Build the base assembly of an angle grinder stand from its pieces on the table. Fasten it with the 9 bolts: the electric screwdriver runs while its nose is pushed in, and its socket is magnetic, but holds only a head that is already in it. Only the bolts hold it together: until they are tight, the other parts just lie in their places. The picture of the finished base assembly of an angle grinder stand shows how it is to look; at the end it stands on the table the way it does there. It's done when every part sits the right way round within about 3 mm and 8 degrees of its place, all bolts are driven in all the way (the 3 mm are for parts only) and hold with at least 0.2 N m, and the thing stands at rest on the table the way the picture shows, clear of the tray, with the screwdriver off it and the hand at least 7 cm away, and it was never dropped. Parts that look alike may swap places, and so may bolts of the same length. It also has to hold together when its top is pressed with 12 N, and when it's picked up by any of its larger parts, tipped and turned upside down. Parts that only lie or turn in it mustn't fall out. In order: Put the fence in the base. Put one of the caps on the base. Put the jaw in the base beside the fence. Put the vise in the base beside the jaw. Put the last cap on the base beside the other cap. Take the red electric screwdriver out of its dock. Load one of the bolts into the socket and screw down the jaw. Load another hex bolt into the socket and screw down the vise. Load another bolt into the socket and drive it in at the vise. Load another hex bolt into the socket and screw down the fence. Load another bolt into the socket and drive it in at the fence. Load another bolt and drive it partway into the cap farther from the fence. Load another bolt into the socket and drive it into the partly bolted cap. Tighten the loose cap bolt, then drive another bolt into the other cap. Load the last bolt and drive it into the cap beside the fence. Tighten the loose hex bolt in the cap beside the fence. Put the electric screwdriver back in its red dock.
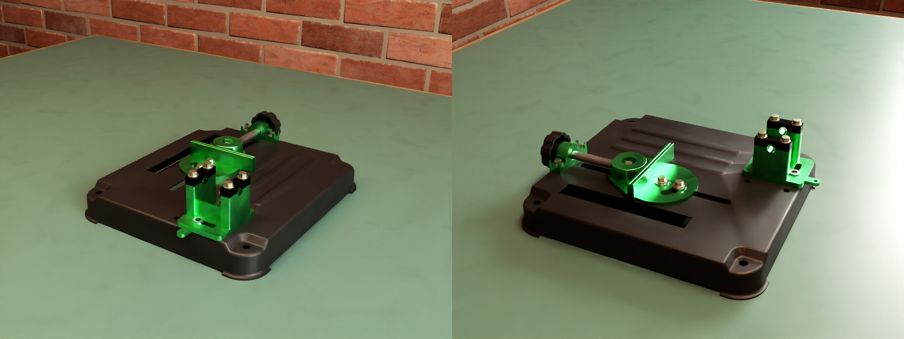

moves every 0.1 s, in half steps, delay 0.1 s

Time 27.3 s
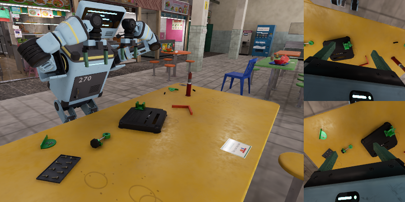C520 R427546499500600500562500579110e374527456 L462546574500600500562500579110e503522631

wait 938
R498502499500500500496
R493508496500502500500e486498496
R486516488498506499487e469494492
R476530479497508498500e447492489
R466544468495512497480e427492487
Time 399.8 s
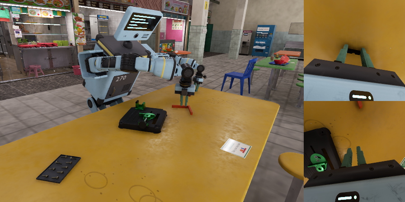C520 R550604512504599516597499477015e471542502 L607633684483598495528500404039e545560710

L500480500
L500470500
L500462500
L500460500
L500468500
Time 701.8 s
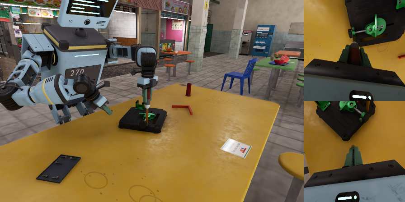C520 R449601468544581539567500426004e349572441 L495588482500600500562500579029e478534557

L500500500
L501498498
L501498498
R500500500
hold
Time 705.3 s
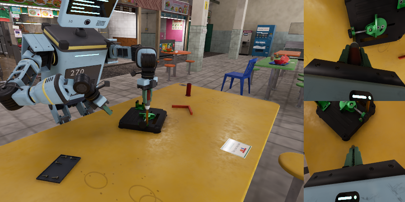C520 R449601468544581539567500426004e349572441 L495590483500600500562500579029e479535558

hold
hold
hold
hold
L501506498
L499502497
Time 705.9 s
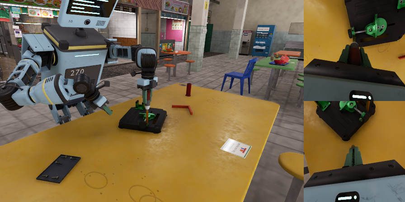C520 R449601468544581539567500426004e349572441 L495590483500600500562500579030e479535558

L499500497
L501500498
L501500498
hold
hold
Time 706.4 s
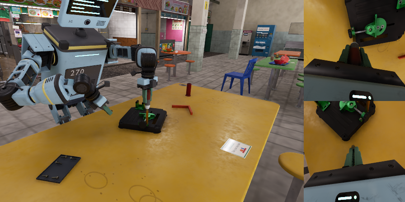C520 R449601468544581539567500426004e349572441 L495589482500600501562500579030e478535557

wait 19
L500500500498500499500
hold
hold
hold
hold
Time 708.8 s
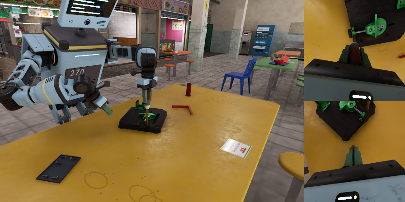C520 R449601468544581539567500426004e349572441 L495589483500600500562500579030e479535558

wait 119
L501498498
L501492498
L500486500
L498474499
L498464499498502499500
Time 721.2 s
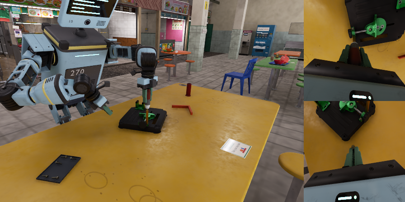C520 R449601468544581539567500426004e349571441 L495587482500600500562500579030e479533558

L494454501498504503500
L492444502494508506500
L485432504489514509500
L478422507483522515500e524468533
L470422509478528519500
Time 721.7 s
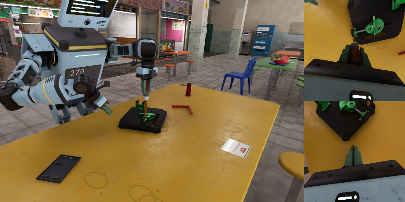C520 R449601468544581539567500426004e349571441 L492572483495600494568508573030e482526563

L463430512473532523500
L460446514468536522500
L462460513464538522500
L461488515460538521500e540540560
L460514514458536520500
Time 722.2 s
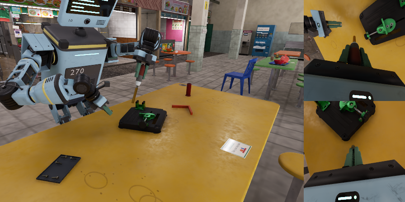C520 R449601468544581539567500426004e349571441 L482557486470591470583540539030e492530578

L461534512460532517500
L463548509464528514500
L468548505471520512500
L474544499480514508500
L479534496488508504500e503530507
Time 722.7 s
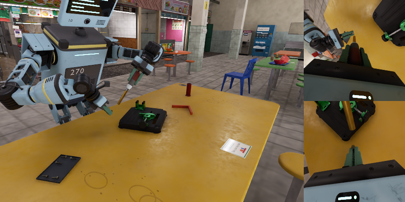C520 R449601468544581539567500426004e349571441 L473567488450573453582558502030e496549589

Re500500493 L486522493
L493512496
L495502497
hold
hold
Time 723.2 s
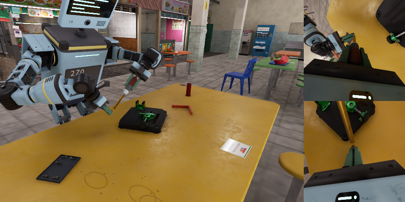C520 R449601468544581539567500426004e349571440 L470572487448571452581558498030e497551589

L500500500
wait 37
R502498501
R503496502
R503496502
R503494502
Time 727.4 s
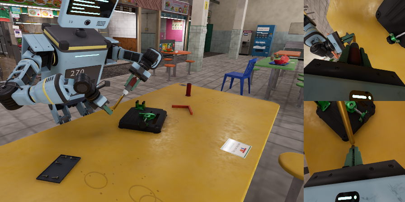C520 R449601468544581539567500426004e350571440 L470572487448571452581558498030e497551589

R504494505
R504494505 L500498500501498503500
R502496504 L500498500513482513500
R503496502 L500500500527464525500
L500500500533456529500
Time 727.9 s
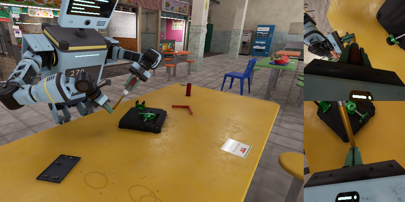C520 R450599469544581539567500426004e351570440 L470572487448570452577564510030e497550589

L499500502535454530500
L497500501536452533500e502484501
L497500498536452533500
L498500499535454530500
L497502498535454530500
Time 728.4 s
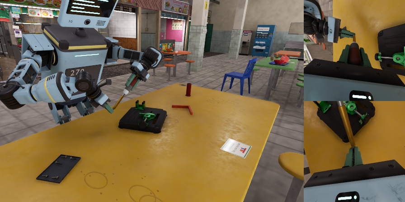C520 R450599469544581539567500426004e351570441 L470572487448571452544570556030e497547589

L497498498534454532500
R502496504 L497500498534454532500
L498500499535452530500
L498500499533454529500e503484502
R503496502 L498502499521470519500
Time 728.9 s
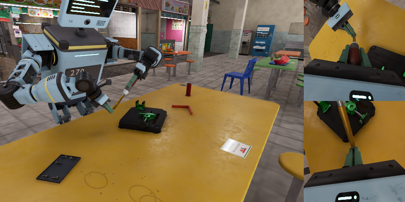C520 R450599469544581539567500426004e351570441 L470572487448571453487548587030e498544589

L498502499507490507500
R503494502
hold
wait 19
R500498500
R498500499
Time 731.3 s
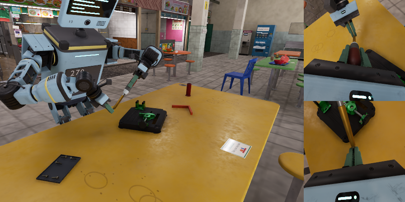C520 R450599469544581539567500426004e351570441 L470572487448571453477542588030e498543590

R498502499
L497502501497506498500
L497500501483522486500
R502498501 L498500499470540473500
L498500499465546470500
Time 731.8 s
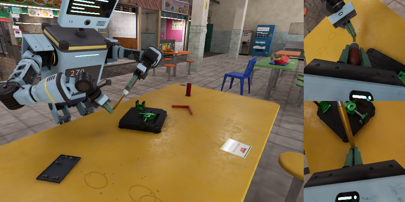C520 R450599469544581539567500426004e351570441 L469572487448571452490551586030e498544590

R501498503 L500502500465548470500
L500502500465548470500e498508499
L498502499463548468500
L497500501463546468500
R502498501 L497500501465546470500
